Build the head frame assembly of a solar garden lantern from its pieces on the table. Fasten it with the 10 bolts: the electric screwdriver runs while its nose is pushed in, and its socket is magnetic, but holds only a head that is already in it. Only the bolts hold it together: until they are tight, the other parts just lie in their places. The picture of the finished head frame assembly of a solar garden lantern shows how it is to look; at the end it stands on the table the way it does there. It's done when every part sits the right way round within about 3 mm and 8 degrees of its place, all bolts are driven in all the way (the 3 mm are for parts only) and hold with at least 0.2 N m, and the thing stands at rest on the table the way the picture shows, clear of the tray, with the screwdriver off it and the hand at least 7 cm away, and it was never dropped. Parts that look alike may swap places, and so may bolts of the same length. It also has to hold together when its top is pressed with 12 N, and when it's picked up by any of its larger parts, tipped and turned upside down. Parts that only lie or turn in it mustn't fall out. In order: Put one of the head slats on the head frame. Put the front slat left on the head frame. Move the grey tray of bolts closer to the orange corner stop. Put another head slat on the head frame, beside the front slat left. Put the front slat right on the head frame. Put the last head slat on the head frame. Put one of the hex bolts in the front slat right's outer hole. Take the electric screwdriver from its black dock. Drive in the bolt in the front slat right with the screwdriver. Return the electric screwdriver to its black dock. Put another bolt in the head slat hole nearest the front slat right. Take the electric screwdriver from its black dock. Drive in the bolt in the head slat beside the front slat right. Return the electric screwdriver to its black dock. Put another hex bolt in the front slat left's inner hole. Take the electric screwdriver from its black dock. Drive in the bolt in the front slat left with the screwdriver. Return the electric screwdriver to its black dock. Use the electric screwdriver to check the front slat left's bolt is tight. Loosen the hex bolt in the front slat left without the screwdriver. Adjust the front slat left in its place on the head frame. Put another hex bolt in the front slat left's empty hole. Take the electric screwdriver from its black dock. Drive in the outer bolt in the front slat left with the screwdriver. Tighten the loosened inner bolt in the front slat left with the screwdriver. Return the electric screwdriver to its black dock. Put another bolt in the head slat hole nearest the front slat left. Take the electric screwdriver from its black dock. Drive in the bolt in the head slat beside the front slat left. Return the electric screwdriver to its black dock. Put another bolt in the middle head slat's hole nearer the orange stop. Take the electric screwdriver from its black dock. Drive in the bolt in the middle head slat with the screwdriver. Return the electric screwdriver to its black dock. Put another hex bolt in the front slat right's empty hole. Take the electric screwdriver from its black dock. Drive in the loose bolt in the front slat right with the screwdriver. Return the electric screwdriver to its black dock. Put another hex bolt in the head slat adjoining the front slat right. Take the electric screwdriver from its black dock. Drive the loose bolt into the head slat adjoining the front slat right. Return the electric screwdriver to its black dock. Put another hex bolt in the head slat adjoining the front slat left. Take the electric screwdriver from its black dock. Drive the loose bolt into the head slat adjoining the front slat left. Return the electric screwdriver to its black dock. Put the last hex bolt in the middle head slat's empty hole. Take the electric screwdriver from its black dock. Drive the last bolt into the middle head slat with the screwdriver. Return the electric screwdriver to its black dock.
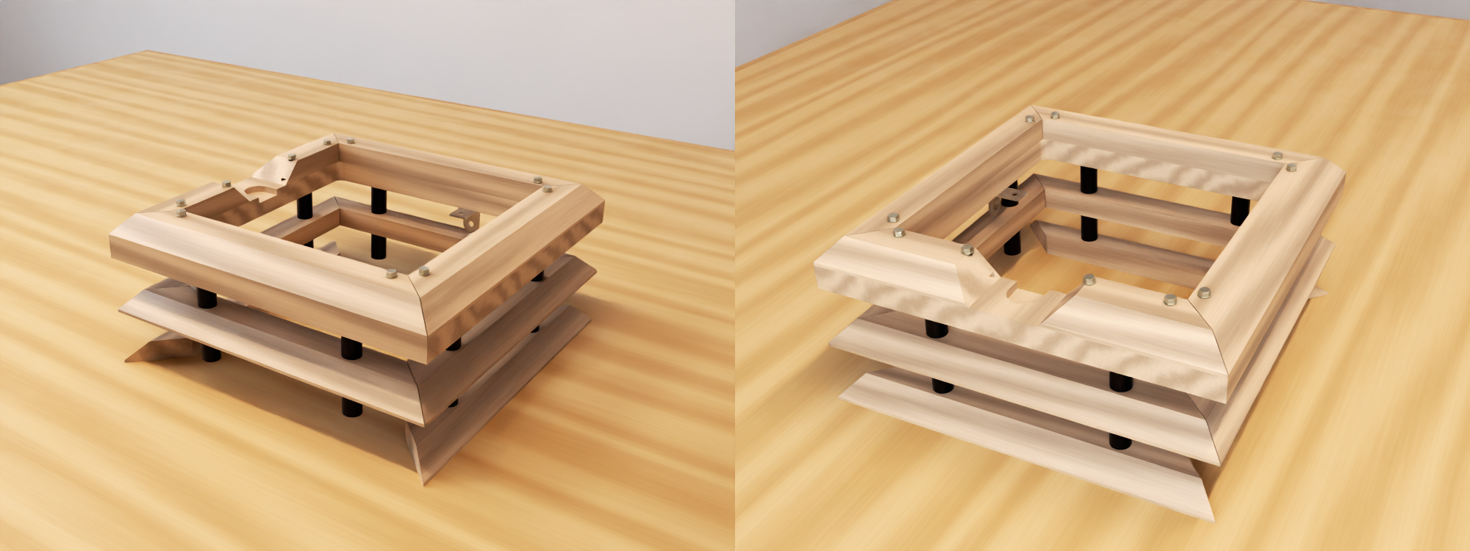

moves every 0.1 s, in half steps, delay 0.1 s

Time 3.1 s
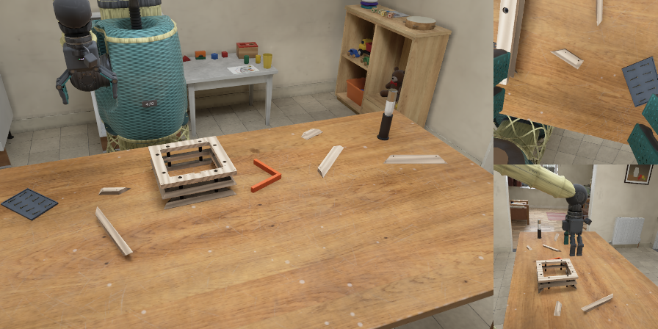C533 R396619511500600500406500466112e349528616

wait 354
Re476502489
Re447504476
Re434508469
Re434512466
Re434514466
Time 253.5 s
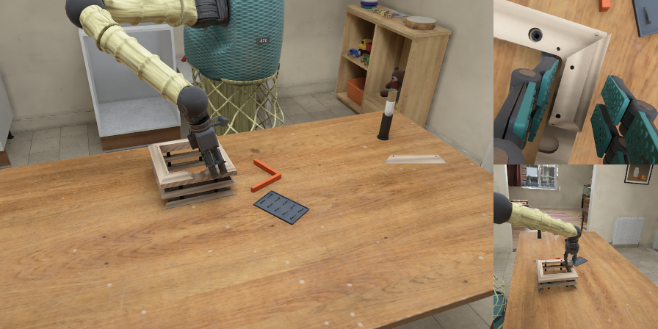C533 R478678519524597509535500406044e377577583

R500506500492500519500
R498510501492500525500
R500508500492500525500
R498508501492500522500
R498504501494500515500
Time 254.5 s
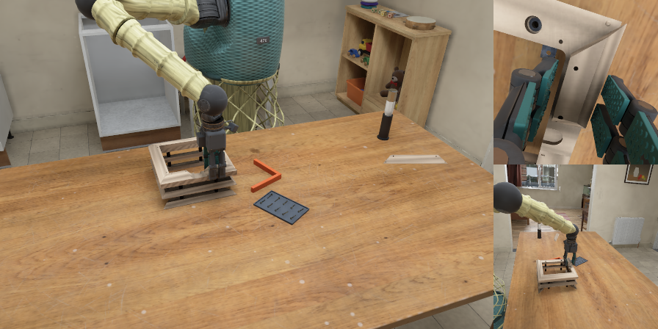C533 R478681519500600501535500406044e387569577

R501498502500500500486
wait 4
R500500500
hold
hold
hold
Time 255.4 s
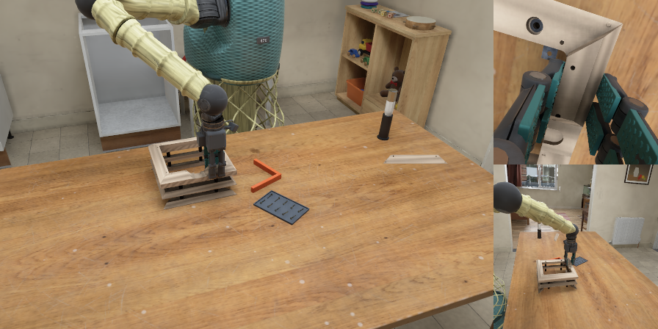C533 R478681520500600501535500406033e387569577

hold
hold
hold
R500500500500500500513
hold
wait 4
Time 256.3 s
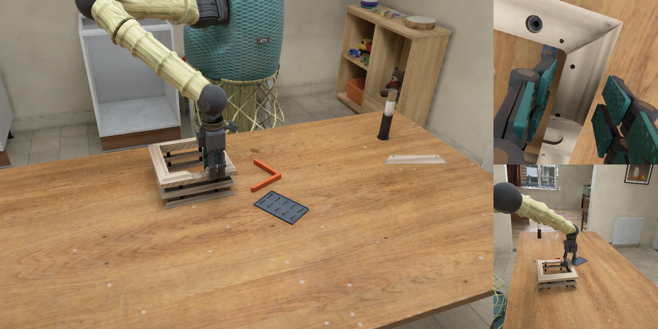C533 R478681519500600501535501406046e387569577

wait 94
R501494502
R501486502e494502502
R508476504498502501500
R519468508497504503505
R537472511494506502500
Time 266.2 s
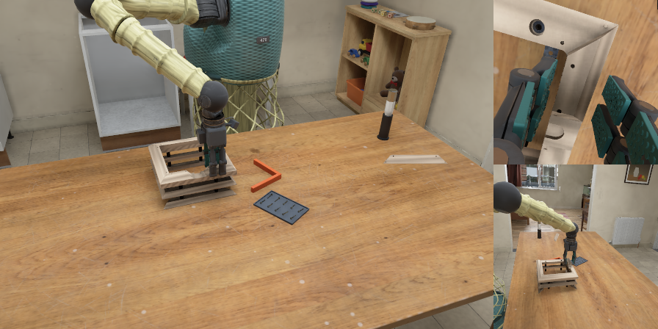C533 R479678520500600500534500406046e387568578

R554486516494506502504
R570498523493508503500e552482478
R582504529490512503500
R590504532488514504500
R596502533488514504504e590472468
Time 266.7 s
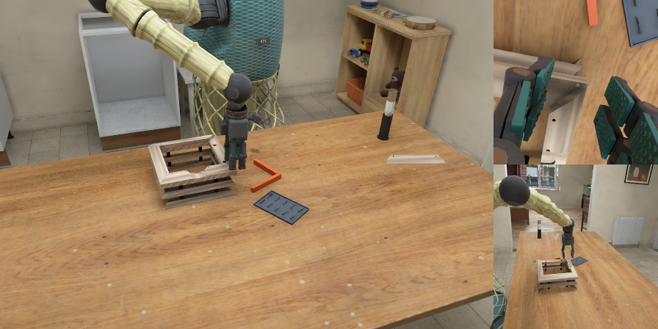C533 R496676525496600493526494404051e398563573

R600502532487514503500
R598506532487514503505e597480473
R598504532487514503500
R598504532488514502500e606484481
R598502532487512500500
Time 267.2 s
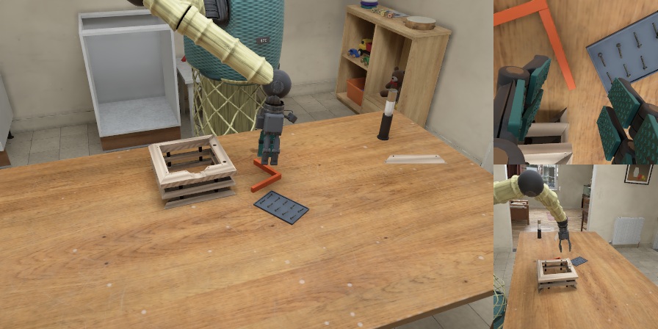C533 R522677533491598482513483402057e425556566

R598502532486512501504e608490490
R598500532486514501500
R598502532486514501500e611496497
R598502532487512500500
R598502532487512500505e612502507
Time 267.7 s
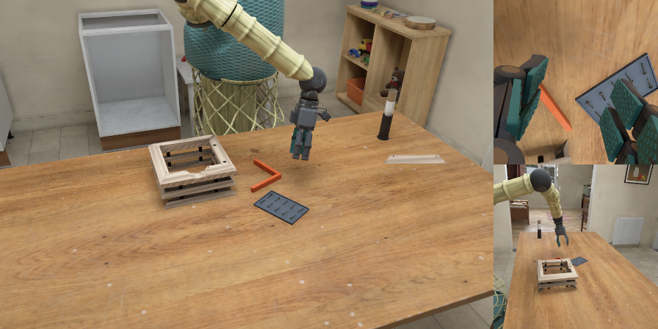C533 R548677542486595471501471404061e455553563

R600502532490510500500
R602502533494508499500e600512512
R603500532499506496500
R602502533503502495504e578524511
R600502535507498497500
